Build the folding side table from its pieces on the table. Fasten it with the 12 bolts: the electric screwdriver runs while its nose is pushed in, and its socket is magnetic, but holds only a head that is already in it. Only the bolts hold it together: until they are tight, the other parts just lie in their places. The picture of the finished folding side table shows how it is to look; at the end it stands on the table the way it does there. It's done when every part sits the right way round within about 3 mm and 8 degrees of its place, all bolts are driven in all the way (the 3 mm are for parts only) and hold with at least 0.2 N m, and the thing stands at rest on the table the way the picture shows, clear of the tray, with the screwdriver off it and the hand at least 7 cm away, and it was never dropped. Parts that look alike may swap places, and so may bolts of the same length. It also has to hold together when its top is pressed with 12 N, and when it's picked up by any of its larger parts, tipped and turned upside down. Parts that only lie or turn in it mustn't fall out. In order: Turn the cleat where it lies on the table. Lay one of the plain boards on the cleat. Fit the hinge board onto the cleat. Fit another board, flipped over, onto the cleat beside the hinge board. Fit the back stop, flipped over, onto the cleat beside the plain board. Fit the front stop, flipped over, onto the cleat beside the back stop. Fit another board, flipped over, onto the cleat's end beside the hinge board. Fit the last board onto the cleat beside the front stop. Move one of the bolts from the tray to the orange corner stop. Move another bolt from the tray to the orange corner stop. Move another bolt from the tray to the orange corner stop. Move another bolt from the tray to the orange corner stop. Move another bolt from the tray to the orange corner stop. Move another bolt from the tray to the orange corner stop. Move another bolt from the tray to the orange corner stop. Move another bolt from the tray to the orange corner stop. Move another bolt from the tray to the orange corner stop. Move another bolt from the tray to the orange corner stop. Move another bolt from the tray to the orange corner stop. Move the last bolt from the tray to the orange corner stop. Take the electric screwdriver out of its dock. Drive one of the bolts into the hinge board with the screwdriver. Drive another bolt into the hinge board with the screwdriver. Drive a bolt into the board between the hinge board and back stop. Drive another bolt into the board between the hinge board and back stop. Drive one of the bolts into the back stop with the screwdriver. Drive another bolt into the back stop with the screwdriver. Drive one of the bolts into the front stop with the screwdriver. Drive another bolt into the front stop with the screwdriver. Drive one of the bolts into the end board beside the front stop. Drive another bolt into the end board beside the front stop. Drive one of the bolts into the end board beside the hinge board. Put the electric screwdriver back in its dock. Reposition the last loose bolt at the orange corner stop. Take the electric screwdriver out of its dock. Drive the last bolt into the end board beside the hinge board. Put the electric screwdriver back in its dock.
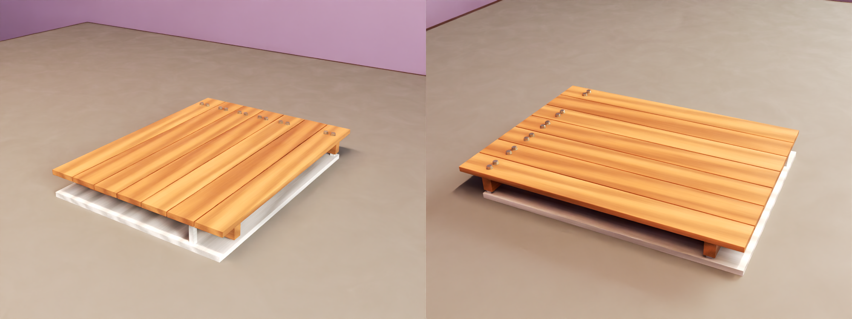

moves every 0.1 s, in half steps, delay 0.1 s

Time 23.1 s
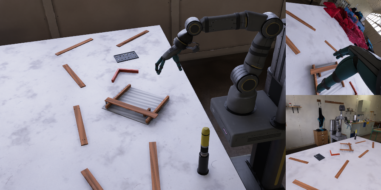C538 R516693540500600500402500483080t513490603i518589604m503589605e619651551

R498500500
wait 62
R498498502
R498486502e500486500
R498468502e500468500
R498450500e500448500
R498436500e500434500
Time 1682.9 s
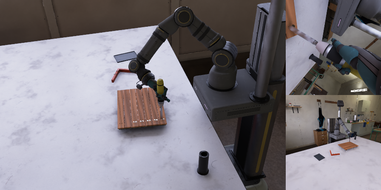C538 R505726525500540408600505502000t556580566i517526562m504523551e535652587

hold
R498504500
hold
hold
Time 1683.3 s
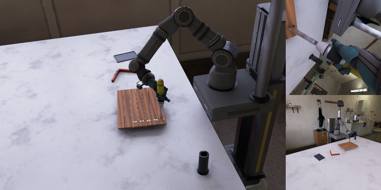C538 R505726525500540408600505502000t556580566i517526562m504523551e535652587

hold
hold
hold
hold
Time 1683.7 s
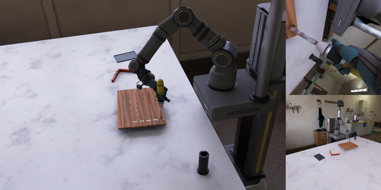C538 R505726525500540408600505502000t556580566i517526562m504523551e535652587

R500504502
hold
hold
R498504500
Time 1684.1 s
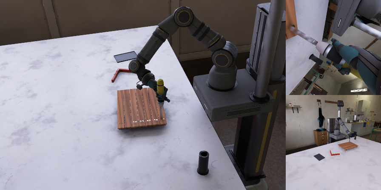C538 R505726525500540408600505502000t556580566i517526562m504523551e535652587

hold
hold
hold
hold
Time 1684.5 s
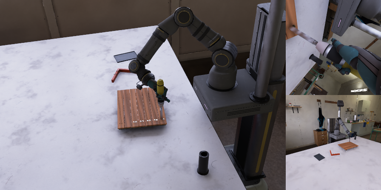C538 R505726525500540408600505502000t556580566i517526562m504523551e535652587

hold
R500504502
hold
hold
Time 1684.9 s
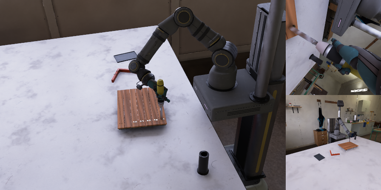C538 R505726525500540408600505502000t556580566i517526562m504523551e535652587

hold
R498504500
hold
hold
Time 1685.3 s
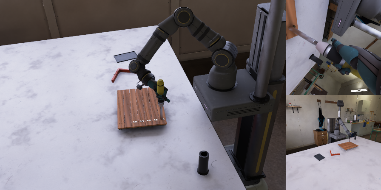C538 R505726525500540408600505502000t556580566i517526562m504523551e535652587

hold
hold
hold
hold
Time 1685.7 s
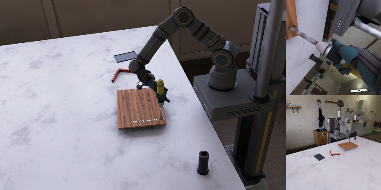C538 R505726525500540408600505502000t556580566i517526562m504523551e535652587

hold
hold
hold
hold
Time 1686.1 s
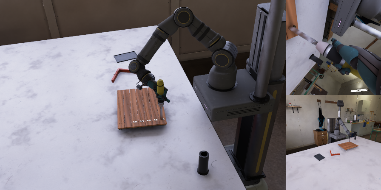C538 R505727525500540408600505502000t556580566i517526562m504523551e535652587

Re501476396
hold
hold
hold
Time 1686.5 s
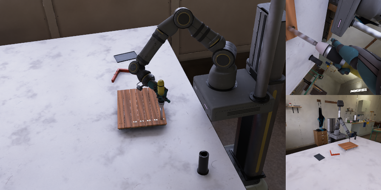C538 R506727525501540408600504503000t557580566i517526562m504523552e535650576

R496502502496502502500
R498506502496502502500
hold
R498504500
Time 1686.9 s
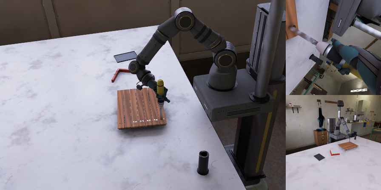C538 R505727525500539408600505502000t556580566i517526562m504523552e535649574

hold
hold
R498504500
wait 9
Re495504488
hold
hold
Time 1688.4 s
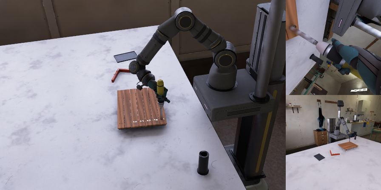C538 R505727525499539408600506501000t556580566i517526562m504523552e535649574

hold
hold
hold
hold
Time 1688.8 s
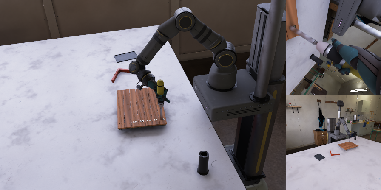C538 R505727525499539408600506501000t556580565i517526562m504523552e535649574

hold
hold
hold
hold
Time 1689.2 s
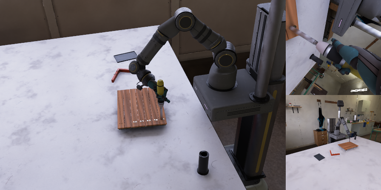C538 R505727525499539408600506501000t556580565i517526562m504523552e535649574

hold
R500500500
R500496500
R501492510490500501500
R500490526476500502500
R501492544464500502500
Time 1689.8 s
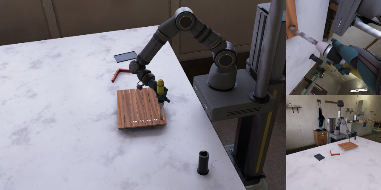C538 R505726525499539408600506501000t556580565i517526562m504523552e535649574

R502494552456500503500
R502498556454500505500
R502500556452500505500
R504502554454500505500
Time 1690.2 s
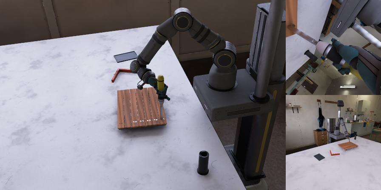C538 R506724533498517402600508500000t556580565i517526562m504523552e532653581

R503504550458500503500
R503504540466500502500
R502500528476500502500
R501494518
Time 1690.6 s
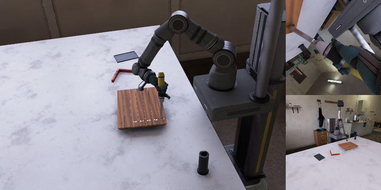C538 R506724539498498400600509498000t556580565i517526562m504523552e530658585

R501486512492500503500
R501478512
R501470512e513486511
R501472510
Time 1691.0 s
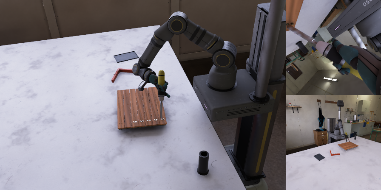C538 R506722542498492400599510497000t557580565i517526562m504523552e530658587

R501478508
R500488504
hold
hold
